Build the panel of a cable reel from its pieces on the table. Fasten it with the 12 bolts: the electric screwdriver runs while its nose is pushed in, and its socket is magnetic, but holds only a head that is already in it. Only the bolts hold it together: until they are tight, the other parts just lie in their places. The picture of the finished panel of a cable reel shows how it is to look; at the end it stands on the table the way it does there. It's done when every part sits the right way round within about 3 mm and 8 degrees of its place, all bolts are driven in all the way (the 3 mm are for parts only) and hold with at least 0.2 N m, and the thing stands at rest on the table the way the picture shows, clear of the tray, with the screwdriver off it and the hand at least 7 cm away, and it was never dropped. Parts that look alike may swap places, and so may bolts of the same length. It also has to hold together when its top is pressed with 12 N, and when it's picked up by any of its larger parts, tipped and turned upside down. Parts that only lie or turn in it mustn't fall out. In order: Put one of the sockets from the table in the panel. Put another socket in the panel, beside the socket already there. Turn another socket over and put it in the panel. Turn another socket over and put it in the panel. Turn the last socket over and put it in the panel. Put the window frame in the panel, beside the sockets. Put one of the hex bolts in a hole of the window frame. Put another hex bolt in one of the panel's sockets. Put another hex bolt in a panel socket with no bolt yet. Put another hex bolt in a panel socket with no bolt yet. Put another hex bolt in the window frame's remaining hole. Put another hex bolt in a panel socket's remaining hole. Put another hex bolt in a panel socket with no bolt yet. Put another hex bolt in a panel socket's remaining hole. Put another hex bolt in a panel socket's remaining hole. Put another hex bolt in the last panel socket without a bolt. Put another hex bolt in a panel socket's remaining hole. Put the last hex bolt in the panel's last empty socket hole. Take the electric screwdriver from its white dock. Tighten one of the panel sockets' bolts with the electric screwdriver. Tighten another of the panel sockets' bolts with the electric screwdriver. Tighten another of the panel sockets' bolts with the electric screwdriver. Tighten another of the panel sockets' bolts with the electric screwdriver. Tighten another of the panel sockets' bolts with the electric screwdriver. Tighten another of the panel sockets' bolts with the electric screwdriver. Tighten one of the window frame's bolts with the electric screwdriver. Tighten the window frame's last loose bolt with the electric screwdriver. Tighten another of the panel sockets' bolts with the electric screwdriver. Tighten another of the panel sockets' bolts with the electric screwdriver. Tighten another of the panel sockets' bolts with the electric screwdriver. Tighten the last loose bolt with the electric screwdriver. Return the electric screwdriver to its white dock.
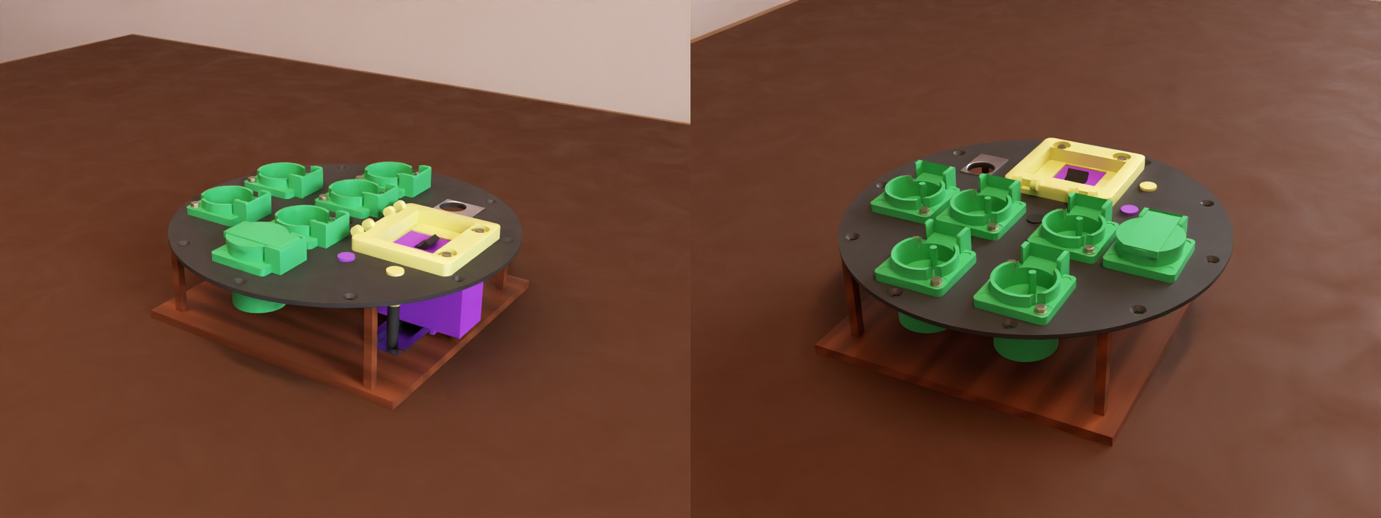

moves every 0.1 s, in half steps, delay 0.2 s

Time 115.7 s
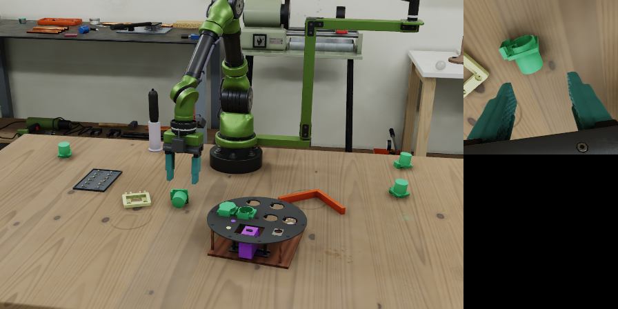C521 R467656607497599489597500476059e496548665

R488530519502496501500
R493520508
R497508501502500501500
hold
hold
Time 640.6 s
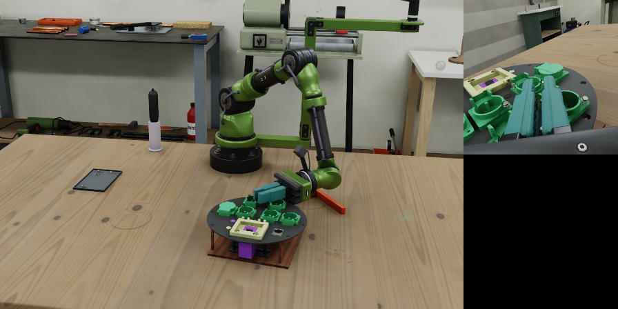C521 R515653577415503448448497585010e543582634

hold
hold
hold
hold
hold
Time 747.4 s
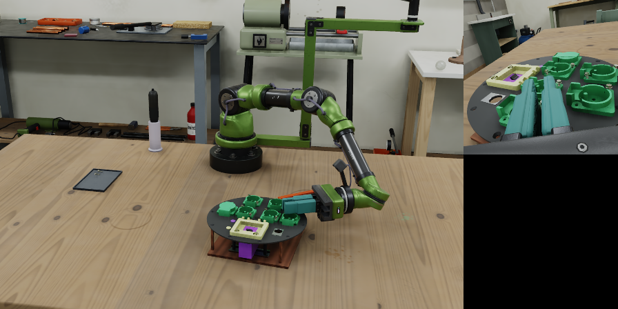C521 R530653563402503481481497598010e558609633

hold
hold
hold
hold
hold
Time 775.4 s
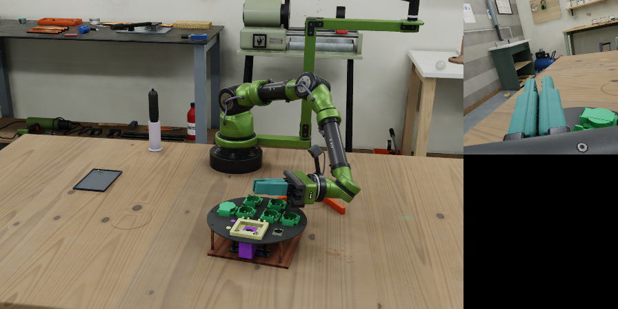C521 R514637556404488475474502597006e554599632

R568532477503486497500
R550542476504486499500
R526540483504490501500e499534491
R511532493504494501500
R501522496
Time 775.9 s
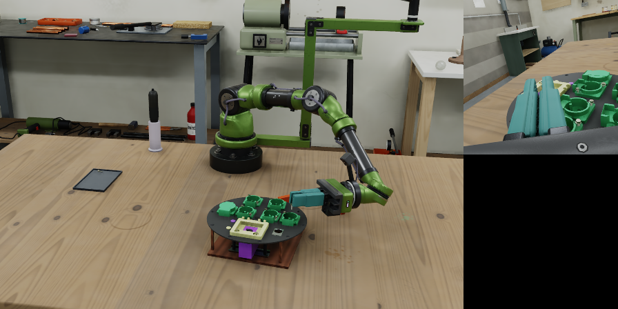C521 R535646554406494466466499594006e559610633

R499514497
R498508499
hold
hold
hold
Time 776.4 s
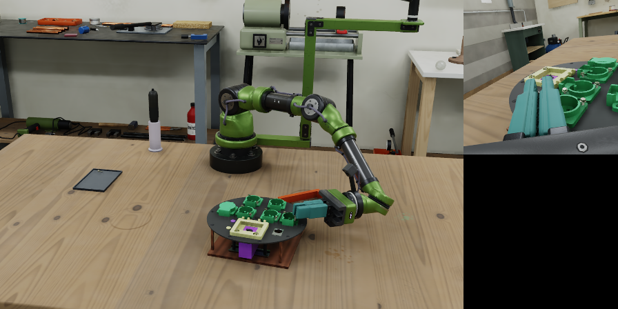C521 R536651553407494464464497593006e558614632

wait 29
R500502500
hold
R500502500
R500502500
R500504500
hold
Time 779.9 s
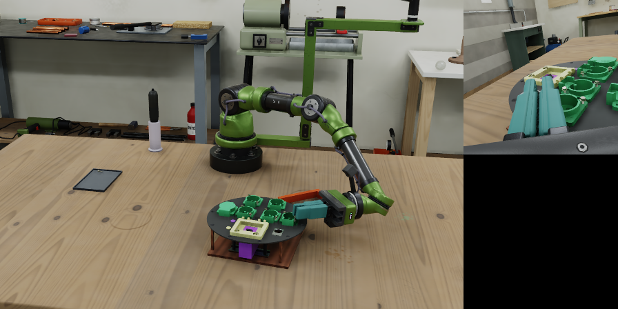C521 R536652553407494464464497593006e558614632

hold
R502500501
hold
hold
R497502501
R498502499
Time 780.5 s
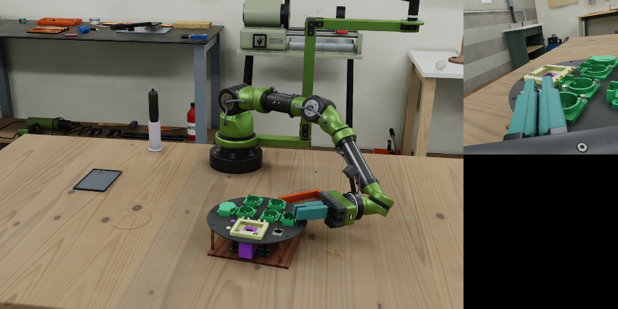C521 R536652553407494464464497593006e558614632

R499500497
hold
R500500500
hold
R499502502
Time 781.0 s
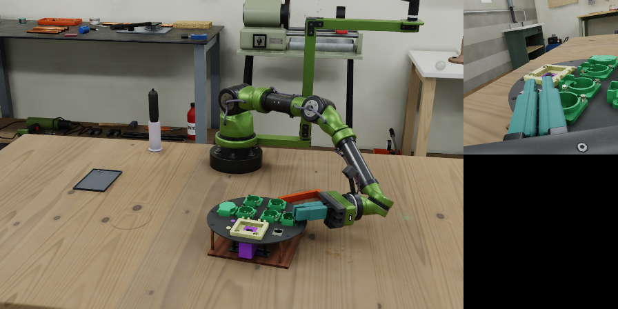C521 R536652553407494464464497593006e558615632

hold
R500502500
hold
hold
hold
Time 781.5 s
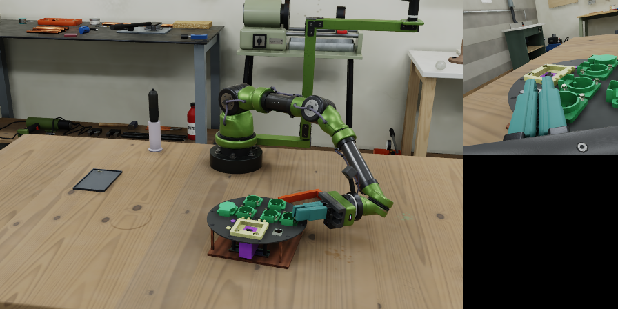C521 R536653553407494464464497593006e558615632

hold
hold
hold
hold
hold
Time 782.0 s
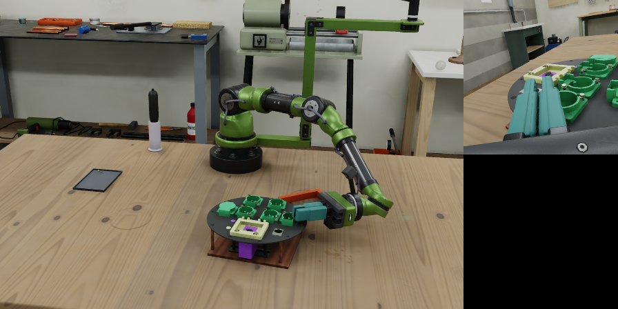C521 R536653553407494464464497593006e558615632

hold
hold
hold
hold
hold
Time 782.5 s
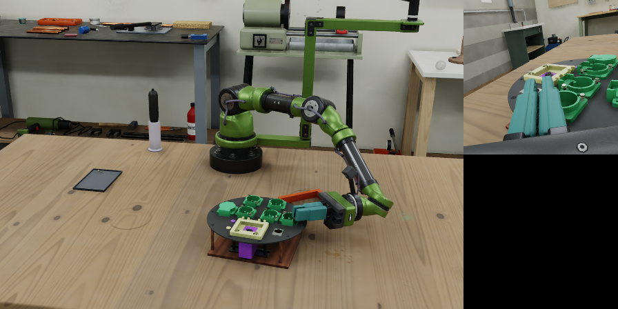C521 R536653553407494464464497593006e558615632

hold
hold
hold
hold
hold
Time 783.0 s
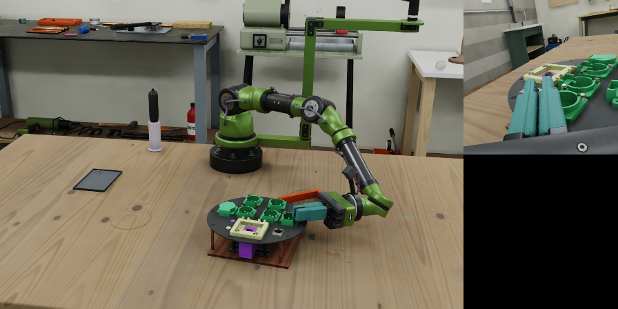C521 R536653553407494464464497593006e558615632

hold
hold
hold
hold
hold
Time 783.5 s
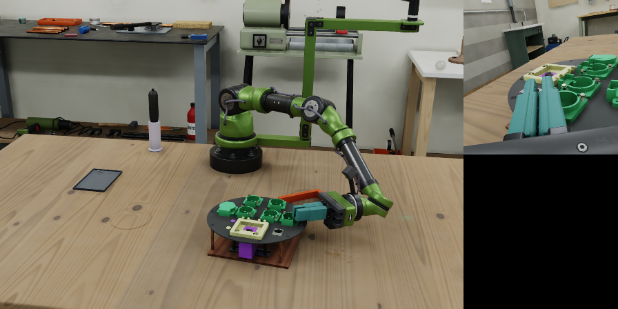C521 R536653553407494464464497593006e558615632

hold
hold
hold
hold
hold
hold
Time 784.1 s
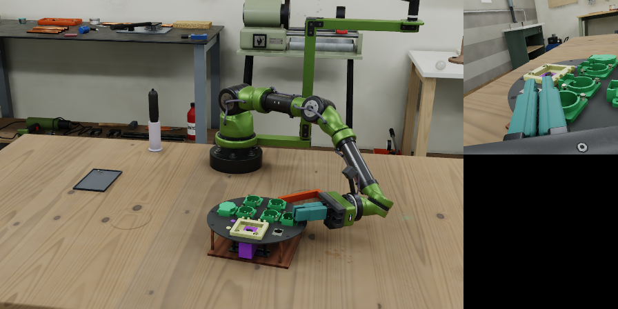C521 R536653553407494464464497593006e558615632

hold
hold
hold
hold
hold
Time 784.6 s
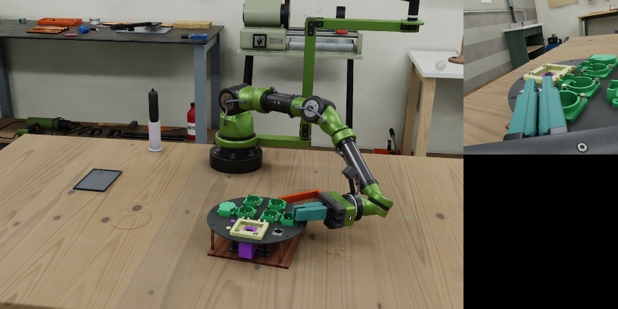C521 R536653553407494464464497593006e558615632

hold
hold
R501502498500500500514
R501502498500500500504
R500500500
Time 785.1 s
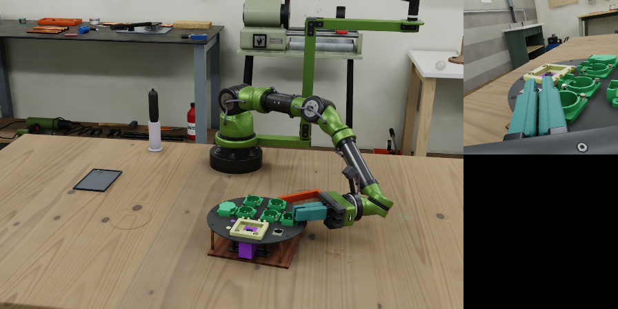C521 R536653553407494464464497593006e558615632

hold
hold
hold
hold
hold
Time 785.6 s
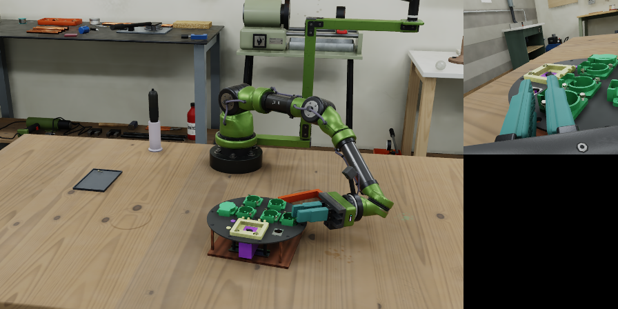C521 R536653553407494464464497593010e558615632

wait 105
R500492500
R497474501
R487458507498504499500
R465448518496512499500
R438450522496516499500
R414460519502514501500
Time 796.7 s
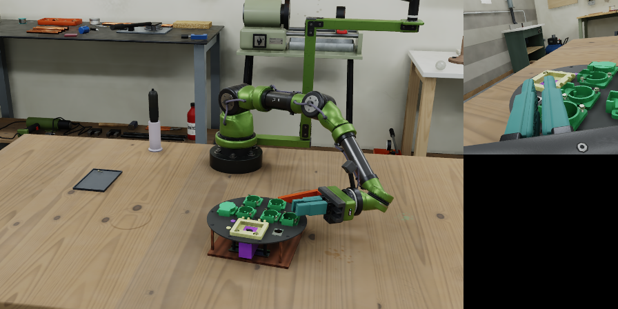C521 R535648554407494465465498594010e558611633

R402470505505508504500
R404474480505500506500
R409476456505492506500e452468474
R413476443503488505500
R417476436503484505500
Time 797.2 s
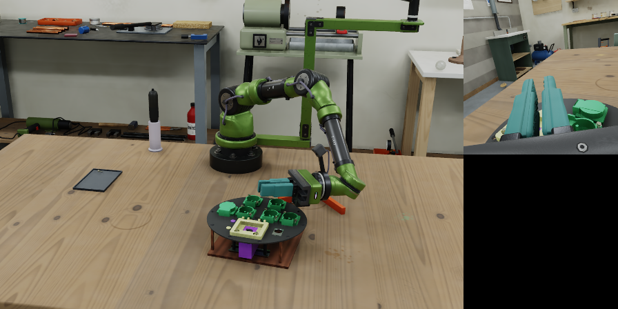C521 R513638555404492473473496596010e551596631

R418478434503484505500
R417478436501484503500
R416478440501482503500
R414482446503482503500
R408488452506484502500
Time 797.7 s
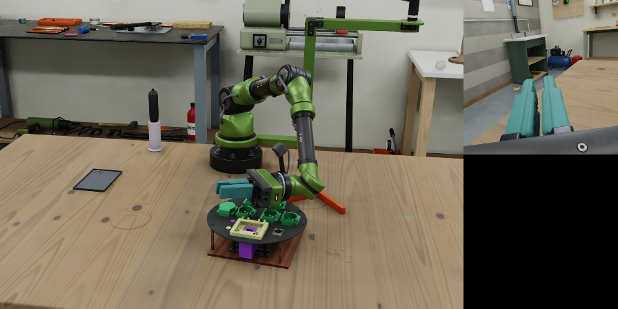C521 R489631539409489460461492592010e538592624

R401492460509486499500
R397496474509488497500e436476490
R395500488511488493500
R392504497511490491500
R391508507512492489500
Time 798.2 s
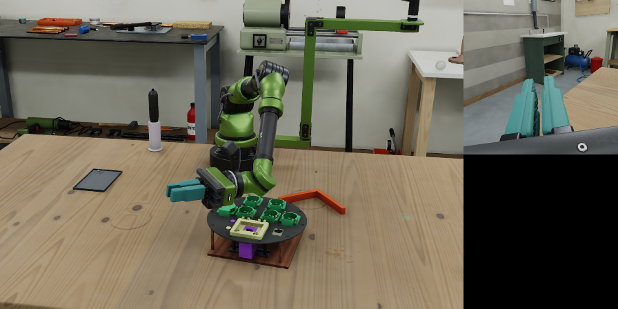C521 R464628527415491448449486585010e523588619

R392510516512492487500
R396510524513494485500
R402512532513496485500
R405514541512498483500
R408516551512500481500e437470526
